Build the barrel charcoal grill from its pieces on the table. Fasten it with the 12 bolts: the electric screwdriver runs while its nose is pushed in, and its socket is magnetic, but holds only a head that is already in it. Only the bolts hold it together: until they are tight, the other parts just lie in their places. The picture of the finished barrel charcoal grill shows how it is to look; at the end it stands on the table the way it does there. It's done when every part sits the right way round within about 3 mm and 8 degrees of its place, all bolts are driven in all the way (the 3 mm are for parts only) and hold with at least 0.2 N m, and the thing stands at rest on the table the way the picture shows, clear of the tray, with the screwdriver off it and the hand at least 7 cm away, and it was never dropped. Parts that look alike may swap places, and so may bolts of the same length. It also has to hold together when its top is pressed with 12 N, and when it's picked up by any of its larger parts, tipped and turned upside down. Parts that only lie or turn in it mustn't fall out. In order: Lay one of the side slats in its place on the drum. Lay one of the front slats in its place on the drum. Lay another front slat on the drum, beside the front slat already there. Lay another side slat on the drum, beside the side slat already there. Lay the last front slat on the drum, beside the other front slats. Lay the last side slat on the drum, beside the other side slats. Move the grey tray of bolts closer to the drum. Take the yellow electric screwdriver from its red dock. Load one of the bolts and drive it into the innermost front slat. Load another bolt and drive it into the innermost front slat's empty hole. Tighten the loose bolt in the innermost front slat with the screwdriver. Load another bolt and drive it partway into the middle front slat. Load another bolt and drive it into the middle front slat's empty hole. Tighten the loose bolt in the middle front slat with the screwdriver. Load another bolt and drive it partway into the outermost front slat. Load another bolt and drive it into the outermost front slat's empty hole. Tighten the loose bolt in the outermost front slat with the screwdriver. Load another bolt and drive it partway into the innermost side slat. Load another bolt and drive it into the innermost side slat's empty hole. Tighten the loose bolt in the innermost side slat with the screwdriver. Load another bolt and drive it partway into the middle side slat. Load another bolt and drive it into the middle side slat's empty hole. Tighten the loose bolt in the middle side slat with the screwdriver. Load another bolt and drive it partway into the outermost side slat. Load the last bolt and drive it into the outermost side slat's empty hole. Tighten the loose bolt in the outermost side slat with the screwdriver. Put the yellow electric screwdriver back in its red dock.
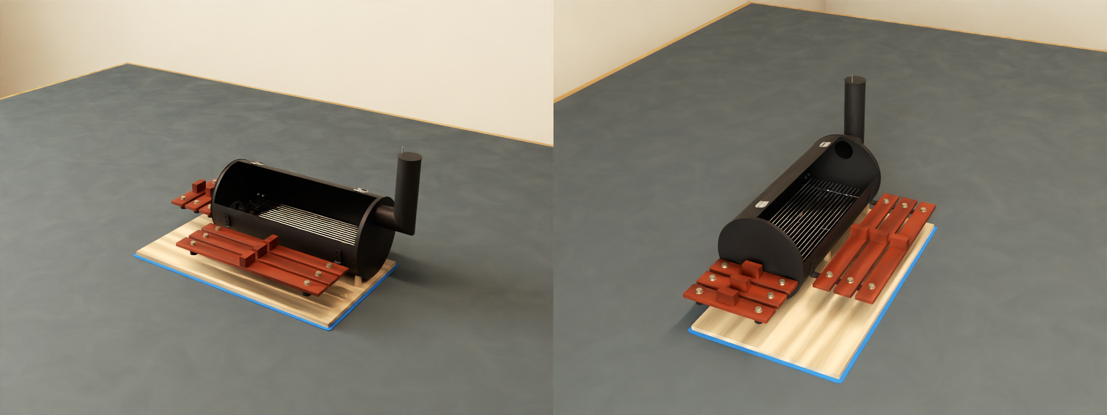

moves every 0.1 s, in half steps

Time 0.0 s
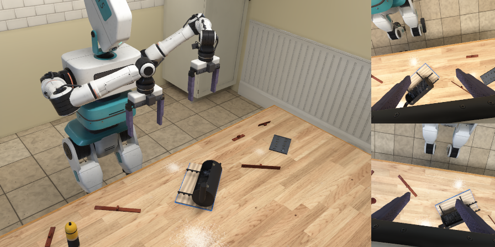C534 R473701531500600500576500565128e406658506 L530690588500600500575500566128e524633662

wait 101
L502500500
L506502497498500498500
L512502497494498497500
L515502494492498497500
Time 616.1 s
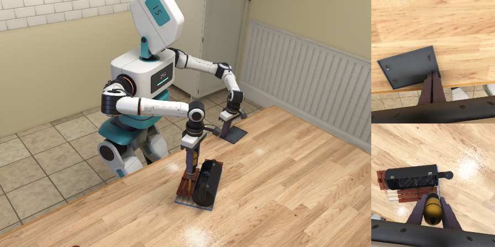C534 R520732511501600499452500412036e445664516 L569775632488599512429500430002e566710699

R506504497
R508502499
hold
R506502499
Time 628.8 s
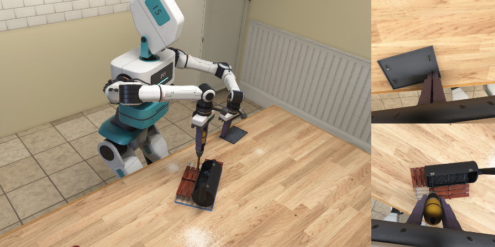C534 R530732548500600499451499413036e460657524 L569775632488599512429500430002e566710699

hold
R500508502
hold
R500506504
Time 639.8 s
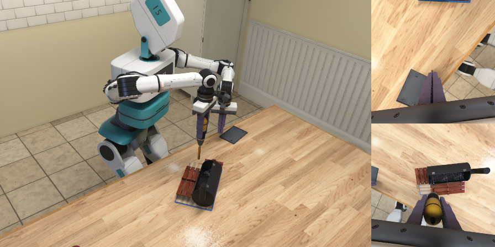C534 R530714549500600500451500413036e459650527 L561760619500600500400500509002e568703693

R518436568 L485486476478528505500
R523462590 L483486476476526505500
R528480597 L483484474475524507500
R530490597 L483484472473522509500
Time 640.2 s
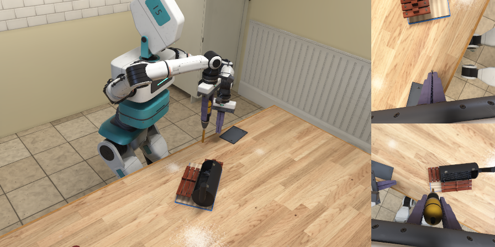C534 R535704567500600499451499413036e467644537 L558757613495598483404500529002e568704698

R530492597e547480557 L481484472471518512500
R526490596 L483484472469516512500
R520492586 L483484474469514514500
R518500568 L483486474470510516500
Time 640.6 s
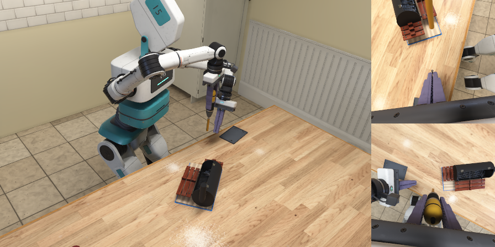C534 R541703588500600499451499413036e477640549 L554753607483591463409500541002e566709706

R511516539 L485486474468508516500
R504526514 L483486474468506516500
R498518500 L481486476468504516500
L483488476468504516500
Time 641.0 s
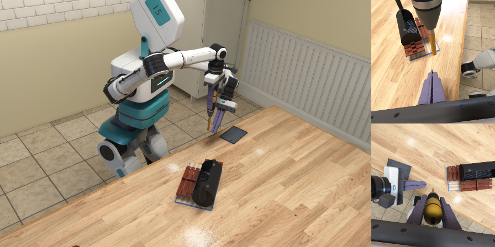C534 R542707593500600499451500413036e480641552 L551750602472579446411499545002e563715713

L483490478468502516500
R500498500 L487492479470500516500
L490492483475500513500
L493494489483500510500
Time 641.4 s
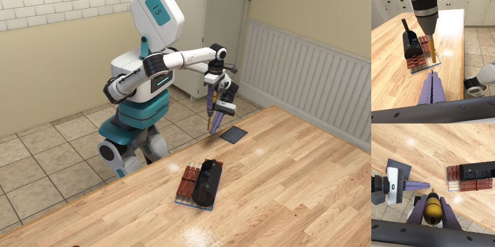C534 R542707593500600500451500413036e480641552 L547748597462559429412500547002e558722718

hold
L498500498
hold
hold
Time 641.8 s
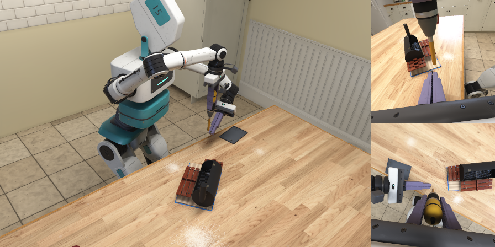C534 R542707593500600500451500413036e480641552 L547748597461556427412499547002e558723718

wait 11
R502498502
R511498507
R517502510
R515506510
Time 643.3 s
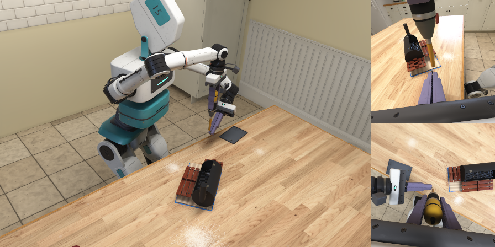C534 R544707594500600500451500413036e482642553 L547748597461556427412499547002e558723718

R511508507
R506506503 L500498500
R504504500
R502504498
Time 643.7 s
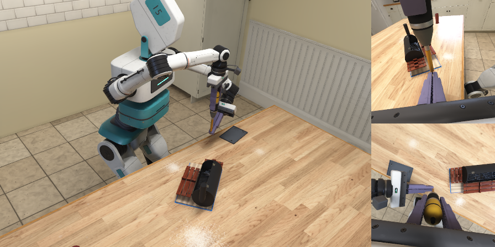C534 R546709595500600500451500413036e484643554 L547748597461556427412499547002e558723718

hold
R500500500
R500500500
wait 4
R500500500
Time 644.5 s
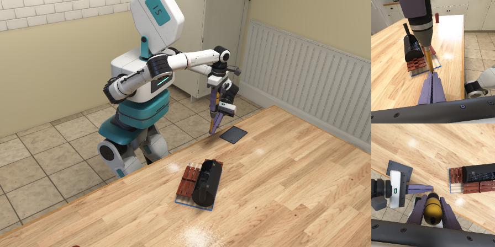C534 R546710595500600500451500413036e484643554 L547748597461556427412499547002e558723718

hold
R500500498
L498498500492502503500
R500500500 L498500496481502510500
R502500502 L498500496474500515500
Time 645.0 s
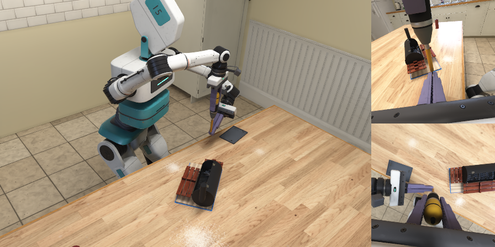C534 R546710595500600500451500413036e484643554 L547748596458550424412499548002e556726719

R502500504 L498498496472498515500
L498496496479498511500
R500502502 L500496498491500505500
hold
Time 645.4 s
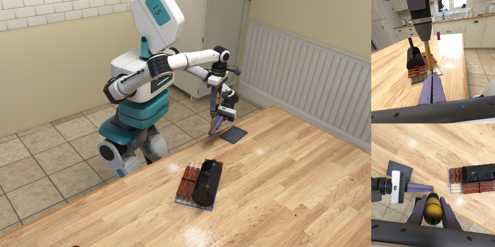C534 R546710595500600499451499413036e484643554 L546748596456535417412499547002e551732722

hold
hold
L498496500498500500500
hold
hold
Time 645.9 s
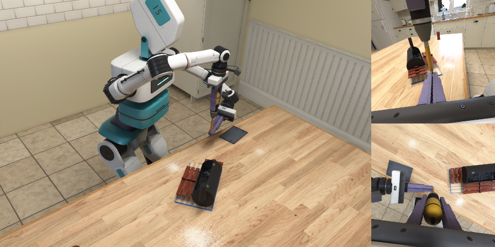C534 R546710595500600499451499413036e484643554 L546748596456535417412499547002e551732722

L500496500498500500509
hold
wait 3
L500500500500500500509
hold
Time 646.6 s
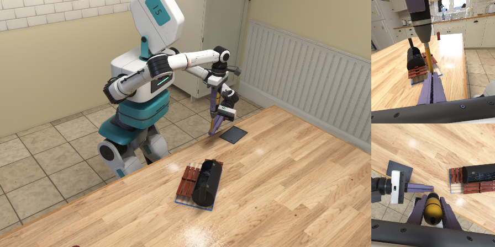C534 R546710595500600499451499413036e484643554 L546748596456535417412500547003e551732722

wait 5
L500498500498500500500
R500500500
R500502500
R500504498
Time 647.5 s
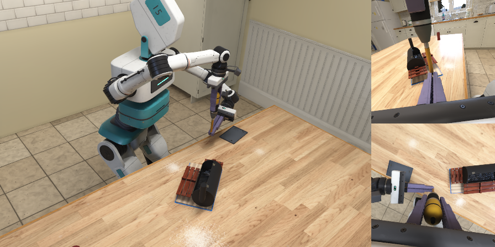C534 R546710595500600500451500413036e484643554 L546748596456535417412500547003e551732722

hold
R500504500
hold
R500502500
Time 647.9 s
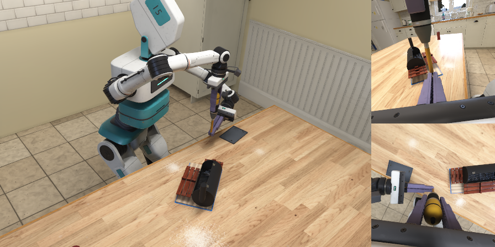C534 R546711595500600500451500413036e484643554 L546748596456535417412500547003e551732722

hold
hold
hold
hold
R500502498 L500496500496500502500
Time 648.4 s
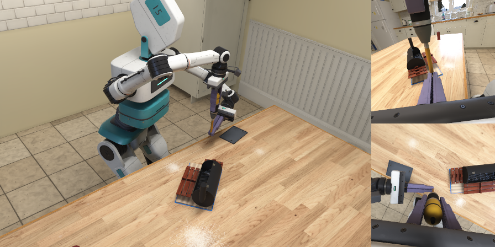C534 R546711595500600500451500413036e484643554 L546748596456535417412500547003e551732722

L498498498485500508500
L498498496476500515500
L498496496472500515500
R498504500 L498496496472500515500
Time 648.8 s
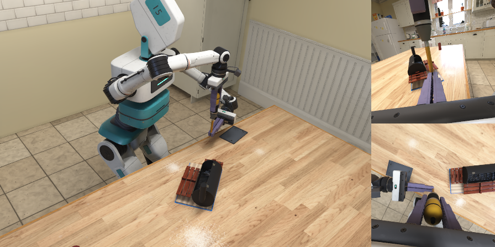C534 R546711595500600500451500413036e484643554 L546748595453516413412500547003e546739722

R498506500 L498496496475500513500
R500506500 L500496498479500511500
R500506500 L498496498485500508500
R500508500 L498496498491500505500
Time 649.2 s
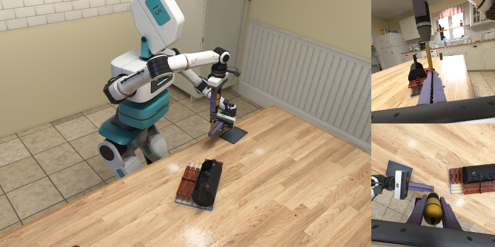C534 R546712595500600500451500413036e484643554 L546748595453501412412499547003e540746719

L500496500494500503500
L500494500
hold
R498502500
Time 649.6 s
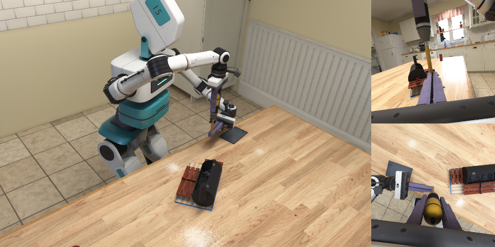C534 R547712595501600499451500413036e484643554 L546748595452500412412500548003e540747719

R498500500 L500496500
R498498500 L500496500
R498498500
hold
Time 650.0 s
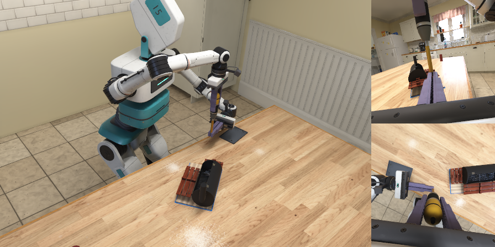C534 R547711595500600500451500413036e484643554 L546748595453500412412500547003e540747719

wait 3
R500500500
R500498500
R500498502
hold
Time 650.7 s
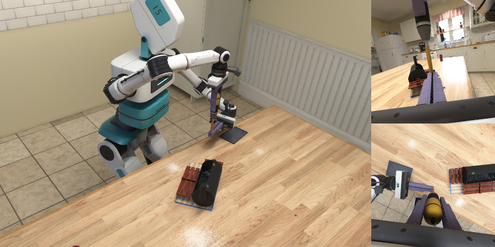C534 R547711595500600499451500413036e484643554 L546748595453499412412500547003e539747719

hold
R498498500
hold
hold
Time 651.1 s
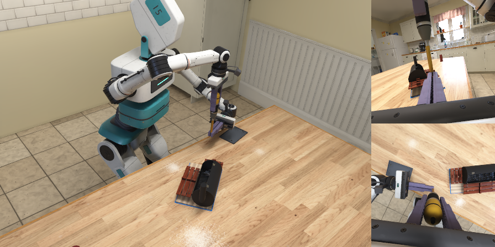C534 R546710595500600499451500413036e484643554 L546748595453499412412500547003e539747718

hold
hold
R500498500 L500500502508500497500
L500500502515500492500
L500500504519500490500
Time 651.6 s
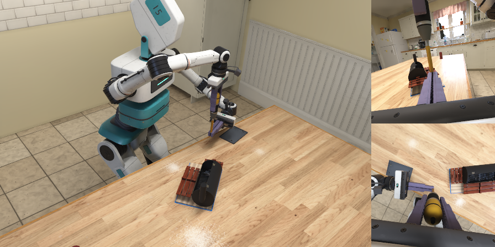C534 R546710595500600500451500413036e484643554 L546748595453504412412499547003e542744720

L500502504519500490500
R500502500 L500500502513500492500
R500504500
R500506500 L500498500
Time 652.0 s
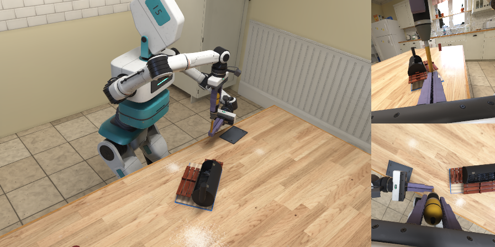C534 R546711595500600500451500413036e484643554 L546748595454517413412499547003e545740722

R500508500
R498508500 L500496500
hold
L500494498491500505500
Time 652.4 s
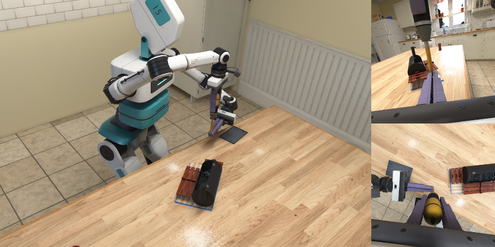C534 R546712595500600500451500413036e484644553 L546749596453518413412499547003e545740722

L500492498483500510500e483520494
L500492498477500513500
L500494498477500511500
R500500502 L498496498485500508500
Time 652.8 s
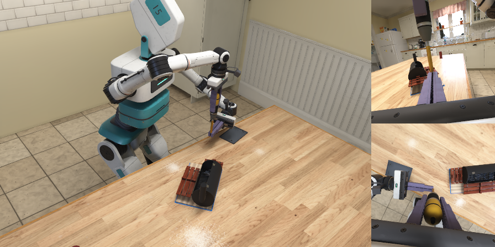C534 R546712595500600499451499413036e484643554 L546748595453502412412500547003e541745719

R500496502
R500496502
hold
hold
hold
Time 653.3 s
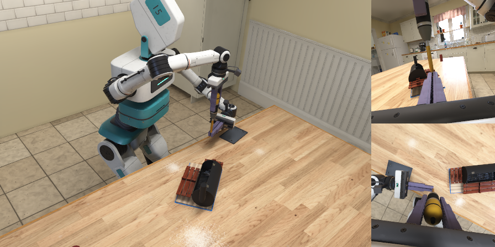C534 R546711595500600499451499413036e484643554 L546748595453499412412499547003e540746719

hold
hold
hold
R500498502
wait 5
R500496500
R500488500
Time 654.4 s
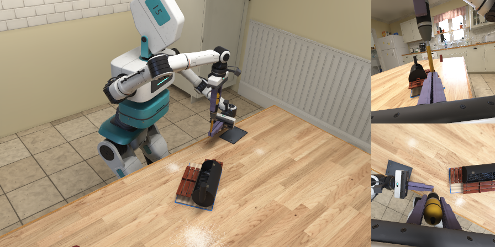C534 R546711595499600499451499413036e484643554 L546748595453499412412499547003e540746719

R502482500
R500480500
R500484502
hold
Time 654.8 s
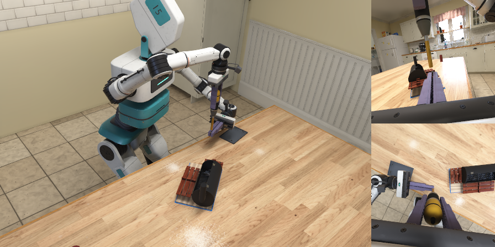C534 R547707595500600500451500413036e484642555 L546748595453499412412499547003e540746719

hold
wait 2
R498496500
R498488500
R498478498
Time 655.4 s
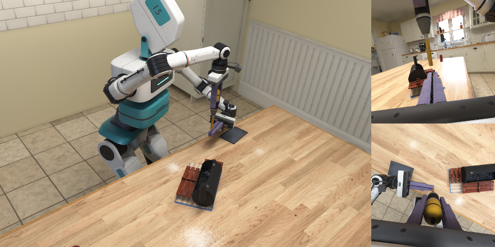C534 R546706595500600500451500413036e484642555 L546748595453499412412499547003e540746719

R498472496
R495474493e489488505
R487480477
R479486460
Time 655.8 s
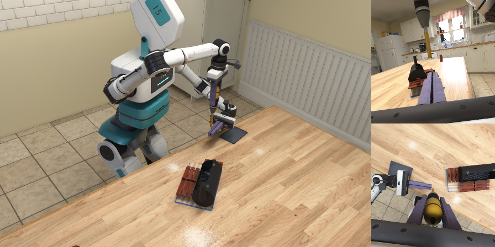C534 R544701591500600500451500413036e481640554 L546748595453499412412499547003e540747719

R471490447
R467492446
R472492455
R482494468
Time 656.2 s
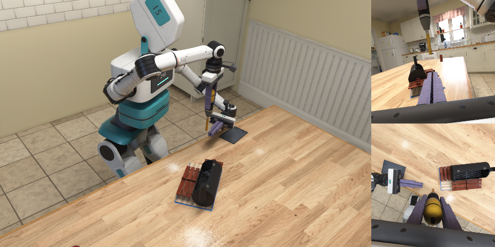C534 R538700581500600500451500413036e474640546 L546748595453499412412499547003e540746719

R492496485
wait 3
R500498500
hold
hold
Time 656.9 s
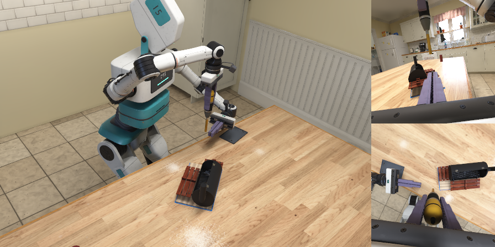C534 R538700580500600500451500413036e472640545 L546748595453499412412499547003e540747719

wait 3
L500500502502500498500
L503504506509500495500
L507506509517500492500
L514508514525500487500
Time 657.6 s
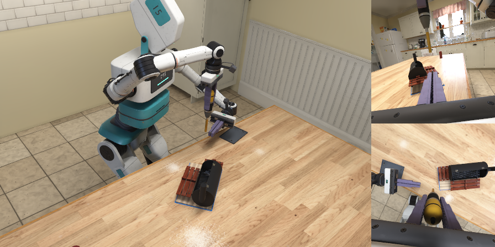C534 R538700580500600500451500413036e472640545 L546748596453504412412499547003e542743721

L518510518528500485500
L519512520530500482500
L519514520532500482500
L519516520532500482500
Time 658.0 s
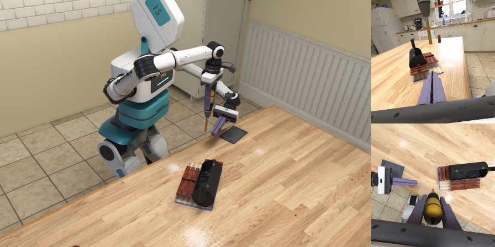C534 R538700580500600500451500413036e472640545 L551751600455532416412500547003e549733724

L517516522532500484500
L519516524532500484500
L519516524532502482500
L517516524532502482500
